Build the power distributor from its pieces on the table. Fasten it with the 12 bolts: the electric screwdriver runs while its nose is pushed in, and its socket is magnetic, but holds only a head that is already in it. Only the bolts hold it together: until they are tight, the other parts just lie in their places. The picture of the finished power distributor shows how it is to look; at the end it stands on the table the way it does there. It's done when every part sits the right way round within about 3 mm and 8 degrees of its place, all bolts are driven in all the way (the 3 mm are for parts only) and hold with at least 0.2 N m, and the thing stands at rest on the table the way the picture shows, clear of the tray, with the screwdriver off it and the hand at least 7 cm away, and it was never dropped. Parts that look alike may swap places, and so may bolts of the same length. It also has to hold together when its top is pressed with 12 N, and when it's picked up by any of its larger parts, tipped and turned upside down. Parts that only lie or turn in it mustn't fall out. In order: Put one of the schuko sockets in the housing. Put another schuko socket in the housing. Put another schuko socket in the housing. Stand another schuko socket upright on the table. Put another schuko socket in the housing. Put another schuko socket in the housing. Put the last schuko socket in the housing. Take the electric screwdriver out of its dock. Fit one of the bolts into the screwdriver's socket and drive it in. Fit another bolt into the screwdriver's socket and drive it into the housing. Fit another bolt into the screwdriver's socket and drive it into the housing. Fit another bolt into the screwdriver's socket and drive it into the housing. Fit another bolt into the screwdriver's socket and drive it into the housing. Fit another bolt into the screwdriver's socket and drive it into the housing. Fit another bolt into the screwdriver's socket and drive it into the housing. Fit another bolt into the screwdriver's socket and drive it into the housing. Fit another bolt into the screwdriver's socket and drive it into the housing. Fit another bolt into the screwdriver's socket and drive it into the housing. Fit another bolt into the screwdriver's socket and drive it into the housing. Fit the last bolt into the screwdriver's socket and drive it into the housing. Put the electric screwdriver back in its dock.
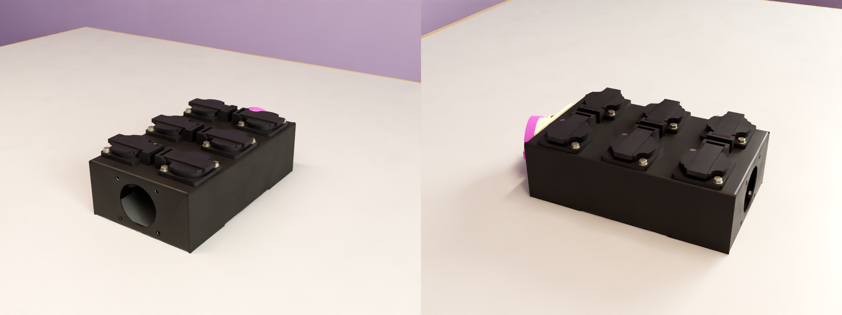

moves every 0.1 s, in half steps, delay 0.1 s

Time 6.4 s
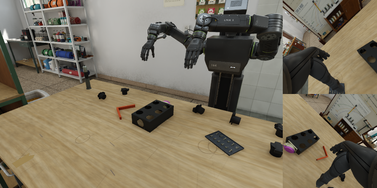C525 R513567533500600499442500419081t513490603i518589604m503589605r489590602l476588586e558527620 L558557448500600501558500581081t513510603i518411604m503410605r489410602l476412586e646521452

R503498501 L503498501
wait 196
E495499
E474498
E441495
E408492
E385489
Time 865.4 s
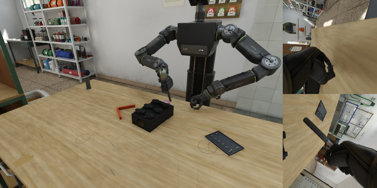C525 R529592451451543425585504447000t531555585i516528562m505526563r493523560l482523559e501568563 L576642483453576455568499427000t515466590i516455591m506464557r492465550l482466545e679577482

R580504530516482481500 L471502514464468539500
R573520528515482484500t497503498i502509483 L476504511465468533500
R567536523514484485500 L486508508469472525500
R560550520512486486500 L496518508479480516500t499499500
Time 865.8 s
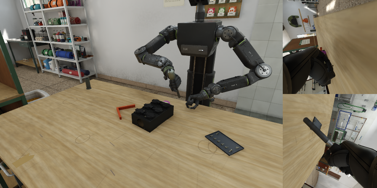C525 R541597455462554424590500455000t531555585i516528562m505526563r493523560l482523559e501567562 L572642484449557435579501439000t515466589i516455591m506464557r492465550l482466545e682593504

R554560519510488487500l499510479 L503524508488488507500
R549568519510490490500 L505522506
R544570519508492491500 L502514503t500499500
R540562520507492492500 L500508503498498501500
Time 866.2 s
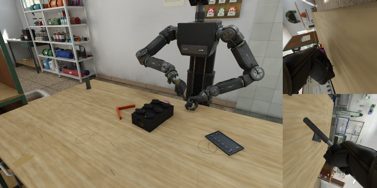C525 R550609457470559425592497460000t530555585i516528562m505526563r493523560l482522559e504572562 L572646485451554432581500442000t514466590i516455591m506464557r492465550l482466545e682597513

R533554521506494495500 L501504502
R529546523505496496500
R527540523503498498500 L501502502
R522536523
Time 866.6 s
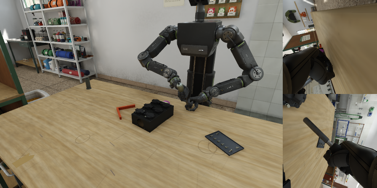C525 R554616460473562426593496462000t530555585i516528562m505526563r493523560l482522559e506577563 L572646485451553431582500442000t514466590i516455591m506464557r492465550l482466545e681598513

R519532523t498503499r498514482 L500500503
R518530521
R516526518
Rl500511479
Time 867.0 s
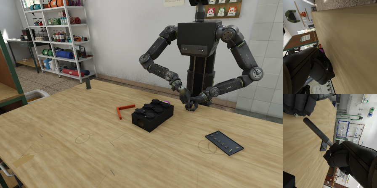C525 R557622463473562426593496463000t531555586i516528562m505526563r493522560l482522559e509582566 L572646485451554431582500442000t514466590i516455591m506464557r492465550l482466545e681598514

hold
hold
R501498504
hold
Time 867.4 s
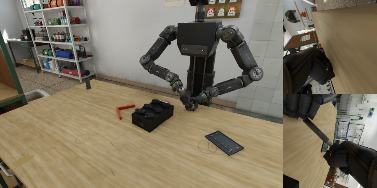C525 R558623464473562426593496463000t531555586i516528562m505526563r493522560l483523559e509583566 L572646485451554431582500442000t514466590i516455591m506464557r492465550l482466545e681598514

hold
Lt501499500
Rt498504498
hold
hold
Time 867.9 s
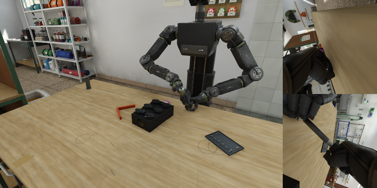C525 R558623464473562426593496463000t531555586i516528562m505526563r493522560l483523559e509583566 L572646485451554431582500442000t515466590i516455591m506464557r492465550l482466545e681598514

hold
hold
hold
hold
hold
Rl499510479
hold
hold
hold
hold
hold
Rt498504497
hold
hold
hold
Rr499514482
hold
hold
hold
Rt498503499
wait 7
Rt497504498
hold
Rr498514482 Lt500498499
Lt501496498i501505498
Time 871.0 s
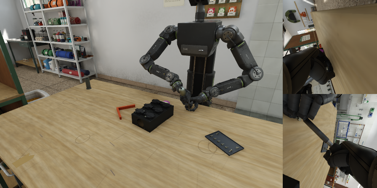C525 R558623464473562426593496463000t531555586i516528562m505526563r493523560l482522559e509583566 L572646485451554431582500442000t515466590i516455591m506464557r492465550l482466545e681598514

Lt501495497i501505497m500499498r500499498l500500499
Lm500500498l500500498
Li501505497m500500498
Rl500511479 Lm500499498r499499498l500499499
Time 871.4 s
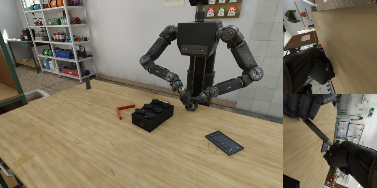C525 R558623464473562426593496463000t531555586i516528562m505526563r493522560l482523559e509583566 L572646485451554431582500442000t515466590i516455591m506463554r492464548l482466544e681598514

Ll500499499
hold
Lm500500499
hold
hold
hold
hold
hold
hold
hold
Rl499510479
hold
hold
hold
hold
hold
hold
hold
Rt498503497
hold
hold
hold
Rt498503499
hold
hold
Rt498503499
hold
hold
hold
Ri503509483
hold
hold
Ri502509483
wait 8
Rt498504498
hold
hold
hold
Ri501509483
hold
hold
hold
hold
hold
Ri502509483
hold
hold
Rt497503498
hold
Lt501495498
hold
hold
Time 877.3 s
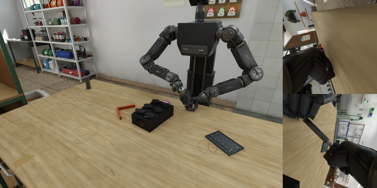C525 R558623464473562426593496463000t530555585i516528562m505526563r493522560l482523559e509583566 L572646485451554431582500442000t515466590i516455591m506462553r491464547l482465543e681598514

Rt498503499
hold
hold
hold
Rl500511479
hold
hold
hold
hold
hold
hold
Rt498504498
hold
hold
Rl499510479
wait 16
Rt497504497
hold
hold
hold
hold
hold
Rt498503499
hold
hold
hold
hold
hold
hold
Rr499514483
hold
hold
hold
hold
hold
hold
Rr498514483
R504494505496500505500
R508488511490500513500
R514484515482502519500
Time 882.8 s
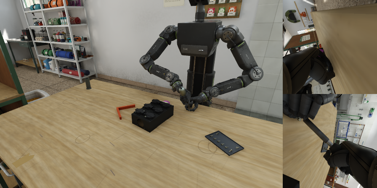C525 R558622464472560425593497463000t531555585i516528562m505526563r493523560l482523559e510584567 L572646485451554431582500442000t515466590i516455591m506462553r491464547l482465543e681598514

R514482519477502522500
R514484519477502522500
R513486518478502521500
R511490514483504518500
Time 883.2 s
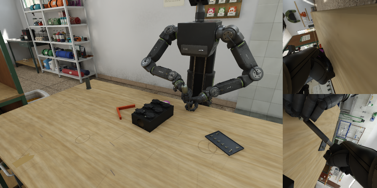C525 R560619467464545418592504462000t531555585i516528562m505526563r493523560l482523559e514590572 L572646485451554431582500442000t515466590i516455591m506462553r491464547l482465543e681598513

R508492511487502512500r498514482
R503494508493502508500
R502498506
hold
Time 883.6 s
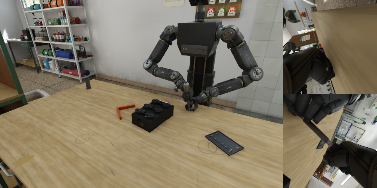C525 R561618468461539417592507460000t531555585i516528562m505526563r493523560l482523559e516593575 L572646485451554431582500442000t515466590i516455591m506462553r491464547l482465543e681598513

R502500503
hold
hold
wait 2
Rt498503498
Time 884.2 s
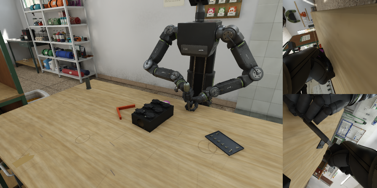C525 R561619468460538417591508460000t531555585i516528562m505526563r493523560l482523559e517594575 L572646485451554431582500442000t515466590i516455591m506462553r491464547l482465543e681598513

hold
hold
R500498503
hold
hold
hold
hold
hold
hold
hold
hold
Rt498503499
hold
hold
hold
hold
hold
Rr499514482
hold
hold
hold
hold
hold
hold
hold
Rt498504498
Rr498514482
hold
hold
Rl500511479
hold
Rt497504497
hold
hold
hold
hold
Ri503509483
hold
Rl499510479
Rt498503499i502509483
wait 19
Ri501509483
hold
hold
hold
hold
Rt498503498i502509483
hold
hold
hold
hold
hold
hold
hold
hold
R501500502
R501502502
R501502502
R502502503
hold
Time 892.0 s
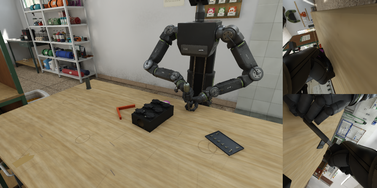C525 R561619468460538417591508460000t531555585i516528562m505526563r493523560l482523559e517594575 L572646485451554431582500442000t515466590i516455591m506462553r491464547l482465543e681598513

R502500503
R501500502
R501502502
hold
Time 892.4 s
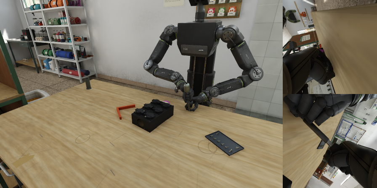C525 R561620468461538417591508460000t531555585i516528562m505526563r493523560l482523559e517594575 L572646485451554431582500442000t515466590i516455591m506462553r491464547l482465543e681598513

R500504503
hold
R500504503
R500504503
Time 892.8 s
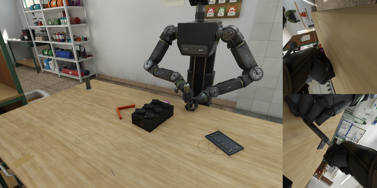C525 R561620468461539417592507460000t531555585i516528562m505526563r493522560l482523559e517594575 L572646485451554431582500442000t515466590i516455591m506462553r491464547l482465543e681598513

R502504503
R502504503
hold
Lt501496498
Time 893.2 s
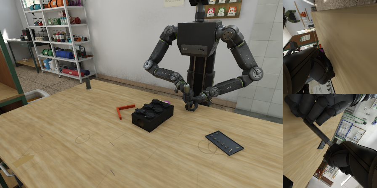C525 R561621468461539417592507460000t531555585i516528562m505526563r493523560l482523559e517594575 L572646485451554431582500442000t515466590i516455591m506462553r491464547l482465543e681598513

R504502502 Li501504498m500500501r500500501
Lm500500502r500501501l501501501
R502500503 Li501505497
R501500504 Lt501495498
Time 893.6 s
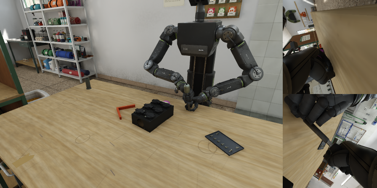C525 R562621468461539417592508461000t531555585i516528562m505526563r493522560l482523559e517594575 L572646485451553431582500442000t515466590i516455591m506462554r491465548l482466544e681598513

R499500506 Lm500500499r500499499l500499500
Ll500499499
R498502504
Lt500495497m500500499
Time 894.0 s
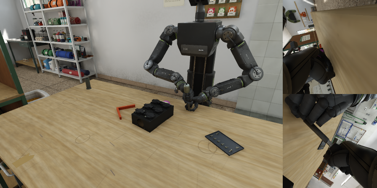C525 R561621468461539417592507460000t531555585i516528562m505526563r493522560l482523559e517594575 L572646485451554431582500442000t515466590i516455591m506462553r491464547l482465543e681598513

R498502501
R500502500
hold
R503502500i503509483
Rt497503499
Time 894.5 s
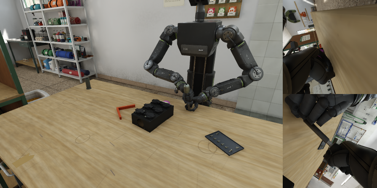C525 R561621468461540417592507460000t531555585i516528562m505526563r493522560l482523559e517594575 L572646485451553431582500442000t515466590i516455591m506462553r491464547l482465543e681598513

hold
R500502503
hold
R498502504t498503498
hold
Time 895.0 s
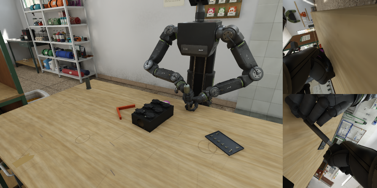C525 R561621468461540417592507461000t531555586i517528562m505526563r493522560l482523559e517594575 L572646485451553431582500442000t515466590i516455591m506462553r491464547l482465543e681598513

Ri502509484
hold
R500498503
hold
R501498502
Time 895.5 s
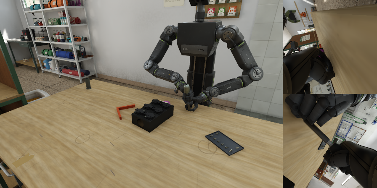C525 R561621468461540417592507460000t531555585i516528562m505526563r493522560l482523559e517594575 L572646485451553431582500442000t515466590i516455591m506462553r491464547l482465543e681598513

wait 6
R500500503 Lt501495498
Ri501509483
hold
Li501506496
hold
hold
hold
hold
Rt498503499
hold
hold
Ri502509484
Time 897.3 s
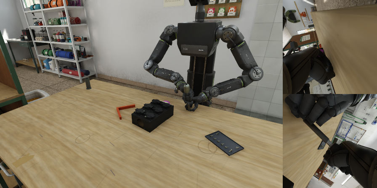C525 R561621468461540417592507460000t531555586i516528562m505526563r493522560l483523559e517594575 L572646485451553431582500442000t515466590i516455591m506462553r491464547l482465543e681598513

hold
hold
Rt498504498
Rl500511479
hold
hold
hold
Lt500495498
hold
hold
hold
Rt497504497
hold
Rl499510479
hold
hold
hold
hold
hold
Rt498503499
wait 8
Ri503509484
hold
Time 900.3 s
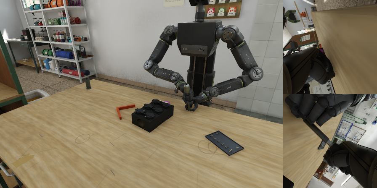C525 R561621468461540417592507460000t531555586i516528562m505526563r493522560l482523559e517594575 L572646485451553431582500442000t515466590i516455591m506462553r491464547l482465543e681598513

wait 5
Ri502509483
hold
hold
hold
Rt498503498
hold
hold
Rr499514483
hold
hold
hold
Ri501509484r498514483
hold
hold
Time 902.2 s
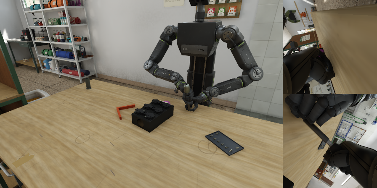C525 R561621468461540417592507460000t531555585i516528562m505526563r493523560l482523559e517594575 L572646485451553431582500442000t515466590i516455591m506462553r491464547l482465543e681598513

hold
hold
hold
hold
hold
hold
hold
Ri502509484
hold
hold
hold
Lt500496498
hold
hold
hold
hold
hold
hold
hold
Rr498514482
hold
hold
hold
hold
hold
Rt497503499
Rl500511479
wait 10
Rt498504498r499514482 Lt500497499i501504498
Ri503509483l499510479 Lt500499500i500501500
R501498504 Lt500501500i500499500
Lt500502500i500498500
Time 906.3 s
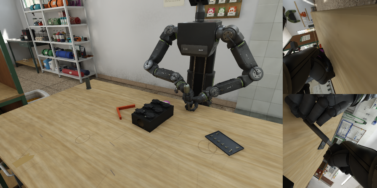C525 R561621468461539417592507460000t531555586i516528562m505526563r493523560l483523559e517594575 L572646485451553431582500442000t515466590i516455591m506462553r491464547l482465543e681598513

Li500498500
hold
Ri502509483 Lt500504500i499496500m500500501r500500501l500500501
L500498503i499496500m500501505r500502503l500502502
R501496502t498504497 Lr500501503l501502503
